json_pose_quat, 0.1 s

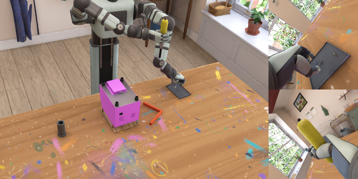R 558 151 482, 2 100 4, 100 -2 0, 0, tips 12 48 97, 18 37 103, 4 32 100, -10 37 100. L 480 320 34, -1 11 -99, 11 -99 -11, 5, tips 14 -27 91, 15 -52 91, 5 -37 62, -8 -34 55. Base. Camera 1753 -579 1218, -71 32 -63, 37 93 7
{"right": {"position": [0.558, 0.151, 0.482], "rotation": [0.505, -0.494, -0.486, -0.514], "gripper": 0.000, "thumb": [0.012, 0.048, 0.097], "index": [0.018, 0.037, 0.103], "middle": [0.004, 0.032, 0.100], "ring": [-0.010, 0.037, 0.100]}, "left": {"position": [0.480, 0.320, 0.034], "rotation": [0.053, -0.997, -0.053, 0.001], "gripper": 0.005, "thumb": [0.014, -0.027, 0.091], "index": [0.015, -0.052, 0.091], "middle": [0.005, -0.037, 0.062], "ring": [-0.008, -0.034, 0.055]}, "base": [0.000, 0.000, 0.000]}

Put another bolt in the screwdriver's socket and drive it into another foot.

{"right": {"position": [0.557, 0.151, 0.483], "rotation": [0.504, -0.495, -0.488, -0.513], "thumb": [0.018, 0.063, 0.089], "index": [0.016, 0.024, 0.096], "middle": [0.005, 0.032, 0.100], "ring": [-0.010, 0.036, 0.100]}, "left": {"position": [0.480, 0.320, 0.035], "rotation": [0.053, -0.999, -0.009, -0.001], "gripper": 0.000, "thumb": [0.014, -0.030, 0.089], "index": [0.015, -0.047, 0.089], "middle": [0.005, -0.037, 0.060], "ring": [-0.008, -0.034, 0.053]}}
